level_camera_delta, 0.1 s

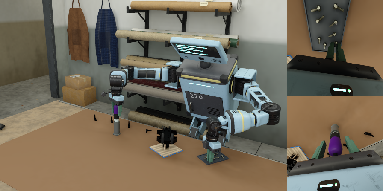R -162 669 1675, 0 100 1, -60 -1 80, 62. L 372 804 1344, 0 100 0, 32 0 -95, 9. Base. Camera 822, 0 31 95, 100 -2 0

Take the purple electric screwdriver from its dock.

R500510500500500500500 L500502500500500500491 B500500500
